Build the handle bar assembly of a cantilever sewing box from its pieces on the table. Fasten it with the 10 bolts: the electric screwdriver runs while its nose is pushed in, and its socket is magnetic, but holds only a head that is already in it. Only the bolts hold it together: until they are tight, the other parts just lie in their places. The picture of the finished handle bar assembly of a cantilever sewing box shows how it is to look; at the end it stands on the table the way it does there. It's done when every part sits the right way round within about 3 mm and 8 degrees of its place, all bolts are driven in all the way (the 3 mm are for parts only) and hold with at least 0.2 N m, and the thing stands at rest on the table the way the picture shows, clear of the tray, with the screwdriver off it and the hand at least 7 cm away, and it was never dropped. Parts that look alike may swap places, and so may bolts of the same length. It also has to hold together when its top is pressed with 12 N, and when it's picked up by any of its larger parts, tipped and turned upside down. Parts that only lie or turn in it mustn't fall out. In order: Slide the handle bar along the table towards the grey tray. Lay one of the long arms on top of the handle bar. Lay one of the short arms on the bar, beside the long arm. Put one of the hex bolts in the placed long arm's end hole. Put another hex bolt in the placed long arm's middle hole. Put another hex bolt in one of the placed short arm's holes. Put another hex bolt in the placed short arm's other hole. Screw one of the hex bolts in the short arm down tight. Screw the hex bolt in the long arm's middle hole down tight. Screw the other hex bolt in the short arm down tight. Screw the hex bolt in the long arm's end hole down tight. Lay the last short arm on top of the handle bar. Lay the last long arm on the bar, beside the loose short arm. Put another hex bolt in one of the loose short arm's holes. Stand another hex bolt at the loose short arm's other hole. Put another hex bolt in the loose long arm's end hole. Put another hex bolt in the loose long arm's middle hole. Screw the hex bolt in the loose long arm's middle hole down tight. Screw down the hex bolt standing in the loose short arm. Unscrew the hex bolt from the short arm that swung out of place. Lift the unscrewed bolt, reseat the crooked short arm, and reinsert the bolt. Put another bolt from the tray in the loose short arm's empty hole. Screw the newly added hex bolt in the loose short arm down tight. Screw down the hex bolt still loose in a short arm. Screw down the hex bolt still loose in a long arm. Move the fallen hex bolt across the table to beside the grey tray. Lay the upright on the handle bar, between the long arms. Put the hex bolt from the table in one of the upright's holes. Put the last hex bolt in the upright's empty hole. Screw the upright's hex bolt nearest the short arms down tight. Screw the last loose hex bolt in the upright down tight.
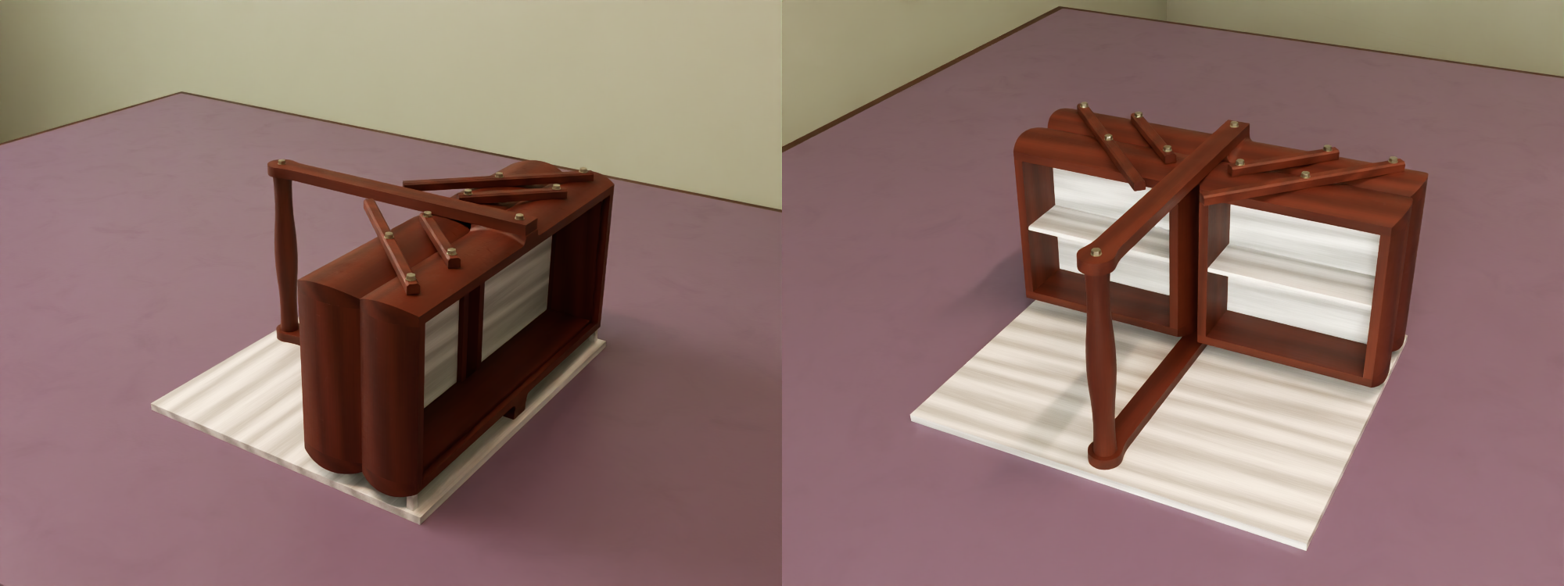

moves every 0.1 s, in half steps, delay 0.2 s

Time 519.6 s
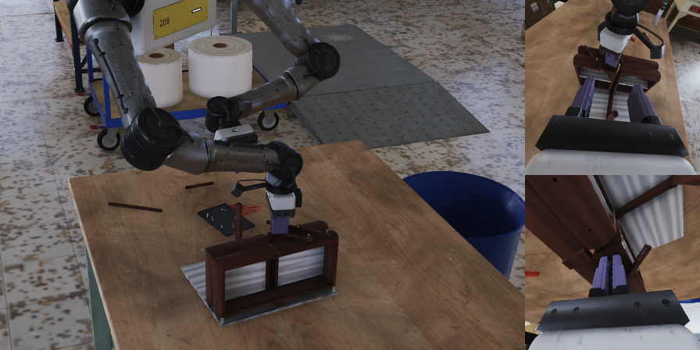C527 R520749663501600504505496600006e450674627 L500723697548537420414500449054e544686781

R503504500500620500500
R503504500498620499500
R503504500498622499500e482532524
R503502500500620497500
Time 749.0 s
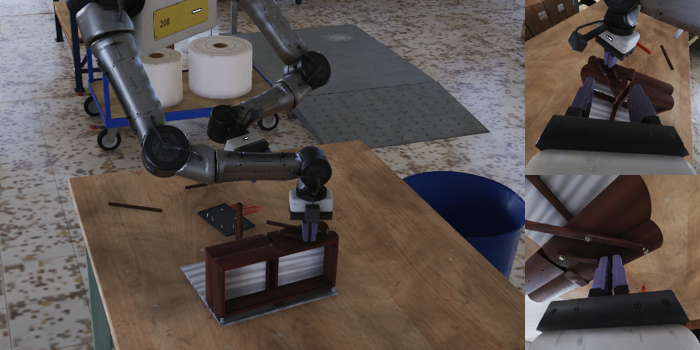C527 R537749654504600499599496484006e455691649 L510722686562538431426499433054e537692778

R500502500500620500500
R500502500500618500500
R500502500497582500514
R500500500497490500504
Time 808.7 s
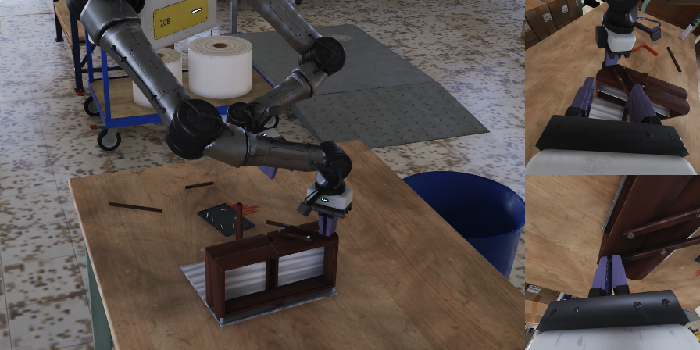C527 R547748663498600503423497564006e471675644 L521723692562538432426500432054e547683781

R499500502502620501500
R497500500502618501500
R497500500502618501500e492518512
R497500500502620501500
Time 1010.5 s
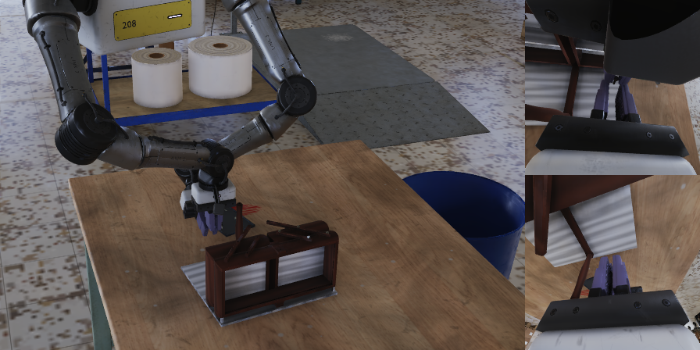C527 R478753673496600499407496463006e417673631 L477759679534550420408500461014e529693737

L496500510
L488500529
L481502552e496512520
L473504570500498503500
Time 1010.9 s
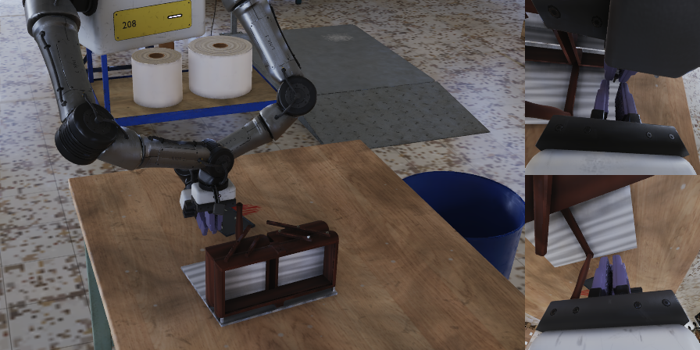C527 R478753673496600499407496463006e417673631 L476759681534549420408500461014e529693738

R504492498 L478508574499488513496
R510478495 L491516564499476528500
R519454487500502500500 L507520549497466543500
R530430478500506500500e514458478 L516524536498460551500e507508549
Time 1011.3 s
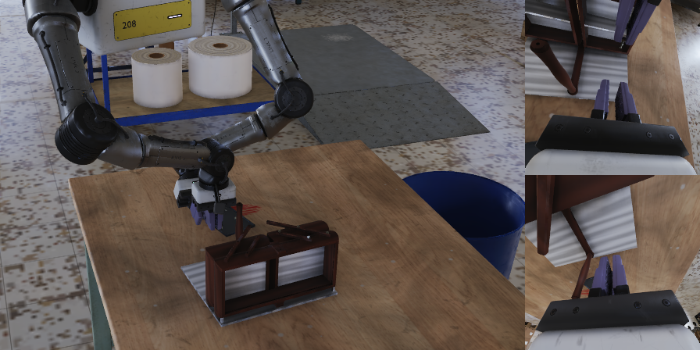C527 R478751673496600499407496463006e418672631 L472761696536553423413490452014e527698747

R535428475500520500500 L519526533499458552500
R538452475500544500500 L518526531499458550500
R540478479500570500500 L515526534497456548500
R542496476500592500500 L515522534497454546500
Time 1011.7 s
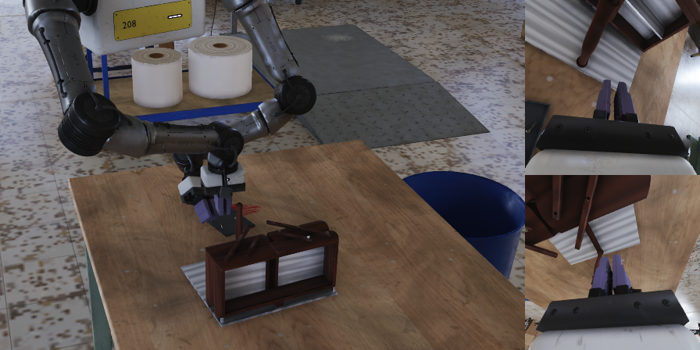C527 R486738668496600500402496480006e421666628 L475766703535566433441460430010e529699759

R545504473500604500500 L515520534497452546500
R544508472498606499500 L515522534496452544500e503500545
R542506473498604499500 L512520535497450543500
R539506473498600499500e519518524 L512518535498448541500
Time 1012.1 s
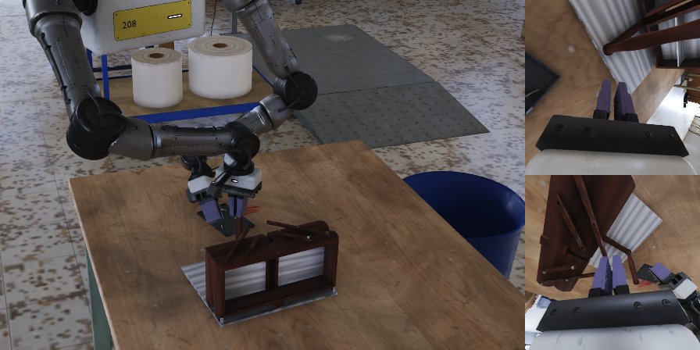C527 R497738663497600503420496560006e423671633 L478771711532577445492445417010e530700770

R534506477500588500500 L511518533498448538500
R527506481500572500500 L512518535497448537500
R520504486500552500500 L509516535498446536500
R514502491498534499500 L509516538498444536500e494498540
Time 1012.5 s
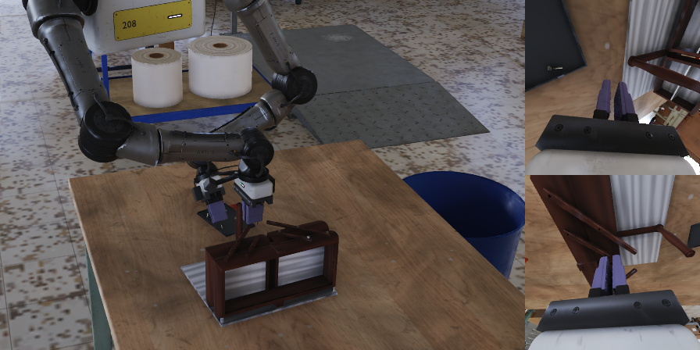C527 R505740658499600505469495595006e427675638 L481774718528585456540448425010e529700780

R507502495498518499500 L509514535498442533500
L509514535498442530500
L506512535498442530500
L506512535499442528500
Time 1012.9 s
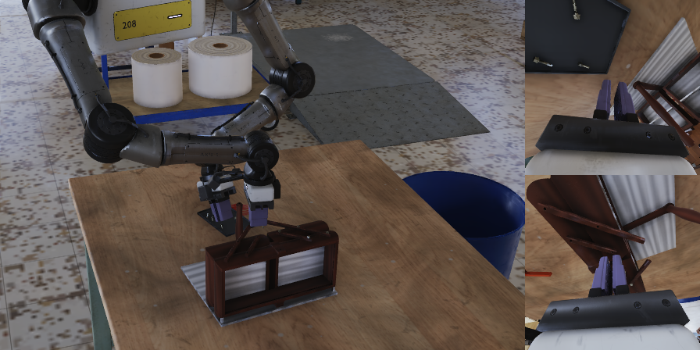C527 R507740657500600504480496598006e428676639 L484777725523591466579462453010e527699789

L506510535500440527500e492494533
L505508534500440524500
L506506532500438524500
L508506534501438523500
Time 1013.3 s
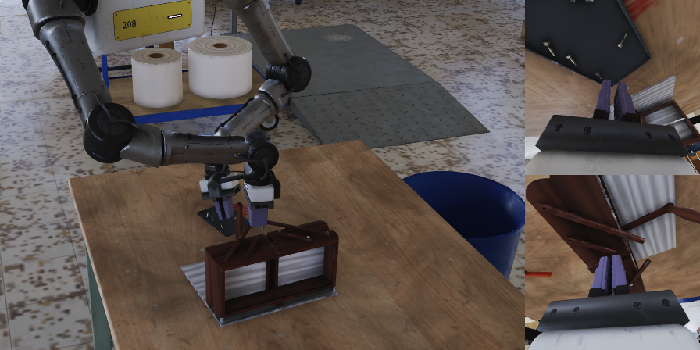C527 R507740657500600504480496598006e428676639 L486779733518595475598479494010e525698797

L506506532501438520500
L502504531501438520500e486494531
L499502531503438518500
L502502531504438517500
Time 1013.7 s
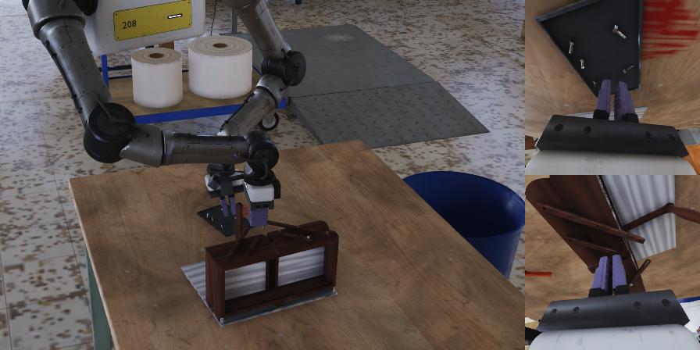C527 R507740657500600504480496598006e428676639 L487780739513598483594493535010e522697805

L502502531504436517500
L503502530504434514500
L503500530505438512500e483494528
L502500525505440512500
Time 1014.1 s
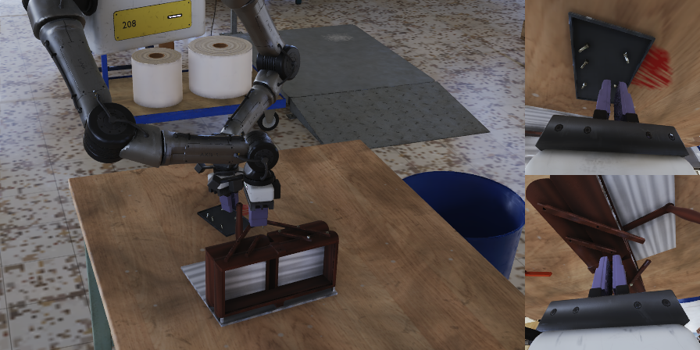C527 R507740657500600504480496598006e428676639 L488780747507599492562502578010e517695812

L504498522505448510500
L501498520503458508500
L501500514502468507500
L501500508502480504500
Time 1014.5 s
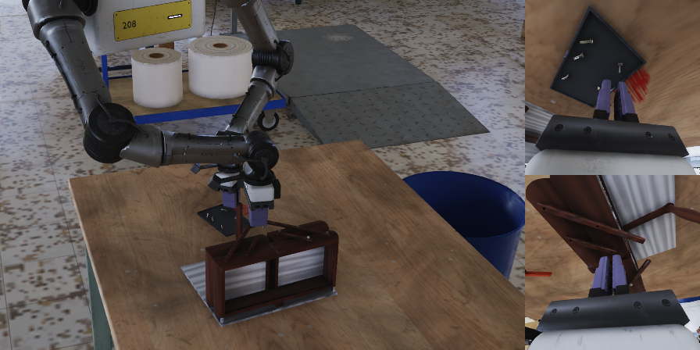C527 R507740657500600504480496598006e428676639 L489780752502600497530503595010e514694817

L502500504502490501500
hold
L500500500
L500500500500500500500
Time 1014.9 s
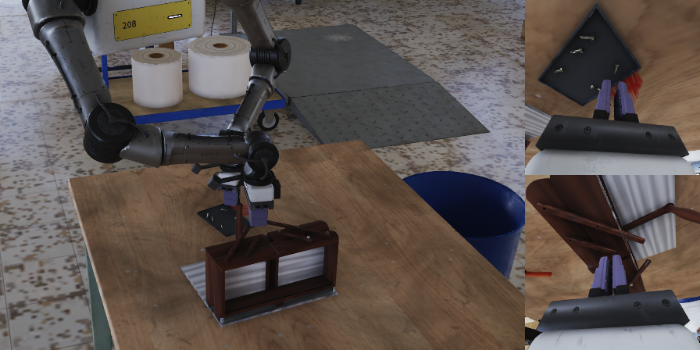C527 R507740657500600504480496598006e428676639 L489780753501600498523502597010e513694819

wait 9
R500500500500478500500
R500498500500436500500
R501498498500406500500
R501498498500396500500
R500500500502396501500e512470484
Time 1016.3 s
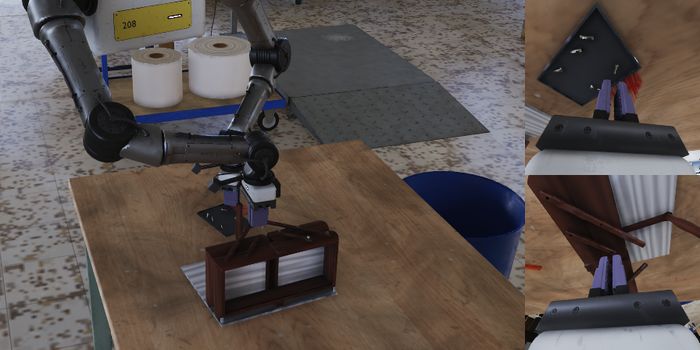C527 R506740657499600504450496587006e429673638 L489780753501600498523502597010e513694819

R498500499500396500500
R500498497500396500500
R500500500500394500500
R502500501500394500500
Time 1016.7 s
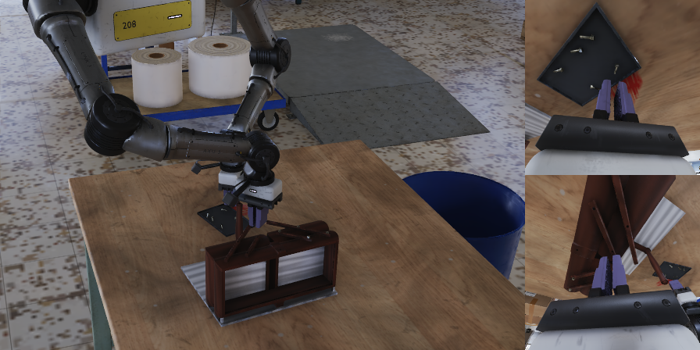C527 R505740656497600502404496526006e431667634 L489780753501600498523502597010e513694819

R500500500500394500500
R500498500500418500500e511478494
R500498500500462500500
hold
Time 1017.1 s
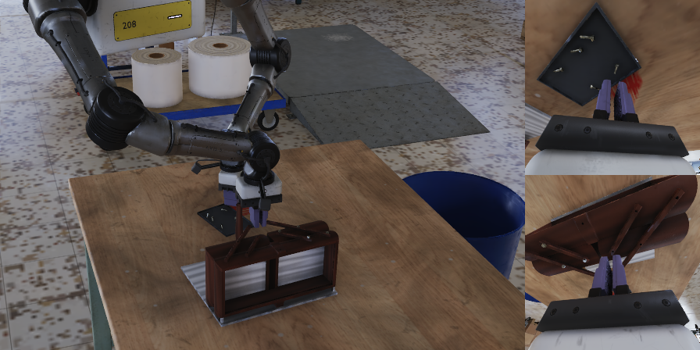C527 R504740655497600499415496447006e433663633 L489780753501600498523502597010e513694819

hold
R499502502500500500500
hold
R500500500
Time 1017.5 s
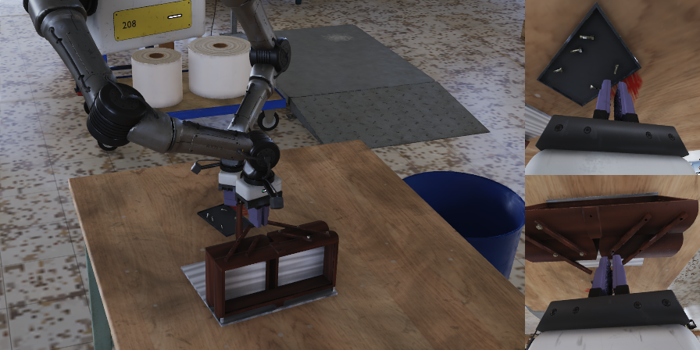C527 R504740655497600498418496443006e433662633 L489780753501600498523502597010e513694819

hold
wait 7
R503504497
R504510493
R505514488
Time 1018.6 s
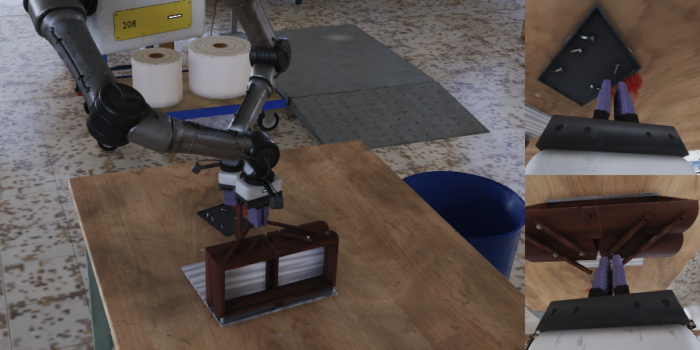C527 R505740655497600498418496443006e433663633 L489780753501600498523502597010e513694819

R506518487
R506518490
R504516495
hold
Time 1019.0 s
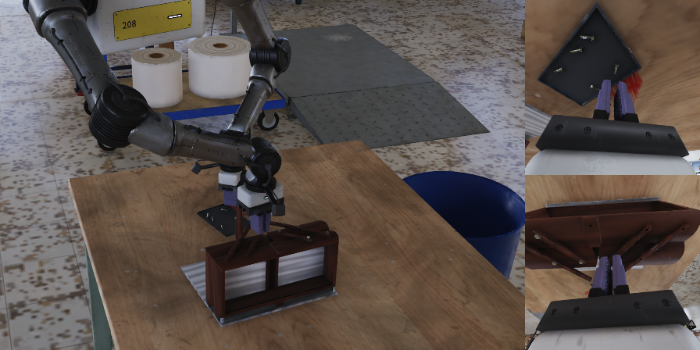C527 R506744652497600498418496443006e434664635 L489780753501600498523502597010e513694819

R500504500
hold
hold
hold
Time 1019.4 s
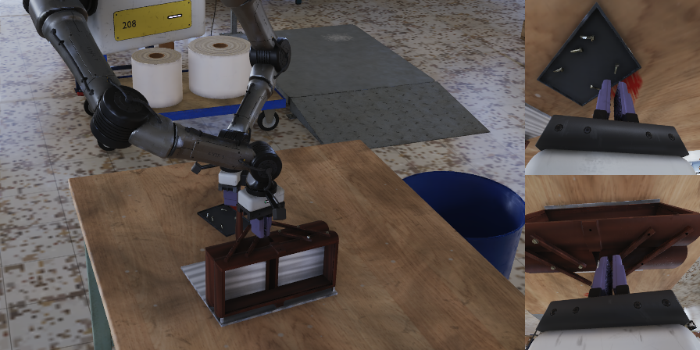C527 R506745652497600498418496443006e434665635 L489780753501600498523502597010e513694819

hold
R502500501
R502502501
R500504500
R498506499
R498506499
R500504500
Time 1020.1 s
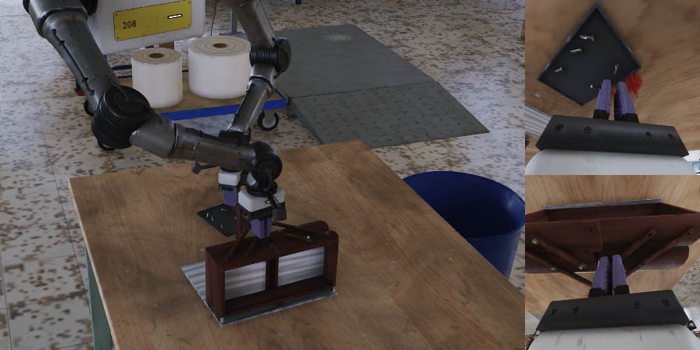C527 R506745652497600498418496443006e435665636 L489780753501600498523502597010e513694819

R500502500
hold
hold
hold
hold
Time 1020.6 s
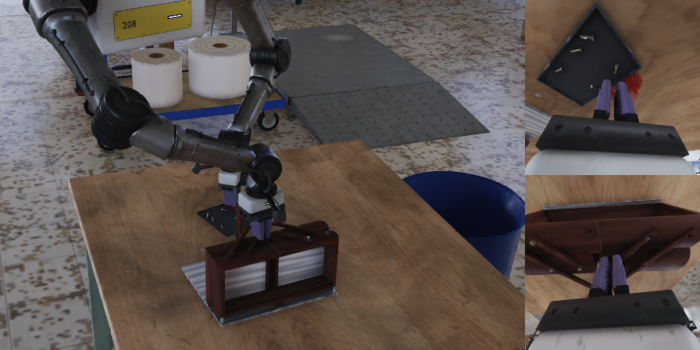C527 R506746652497600498418496443006e435666636 L489780753501600498523502597010e513694819

hold
R500502500
hold
R500502503
R500504503
R499506502
hold
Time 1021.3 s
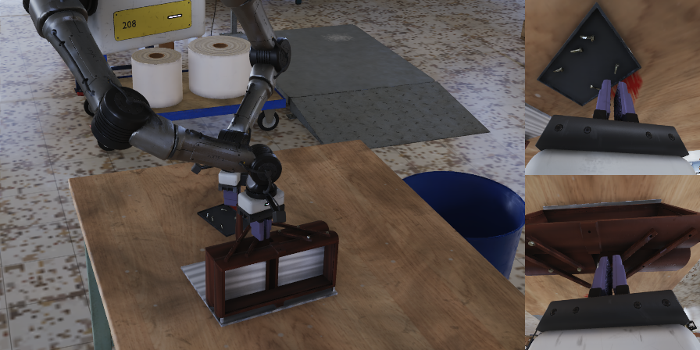C527 R506747653497600498418496443006e435666636 L489780753501600498523502597010e513694819

R498504499
R501504498500496500500
R503504503500470500500
R505504504500442500500
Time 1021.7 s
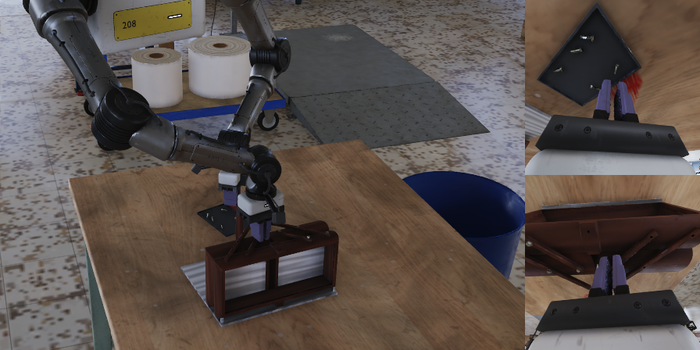C527 R506748653497600498418496443006e435666637 L489780753501600498523502597010e513694819

R506504505500428500500
R502504507500424500500
R502504507500422500500
R499504507500422500500e511486499
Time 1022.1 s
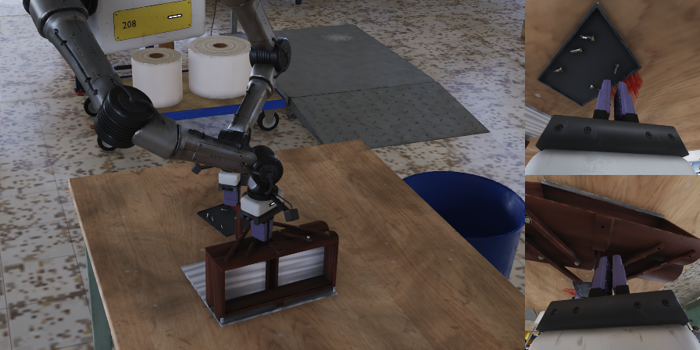C527 R507748653497600497449496414006e437665637 L489780753501600498523502597010e513694819

R498504506500424500500
R499504504500428500500
R497504503500452500500
R498504499498486499500
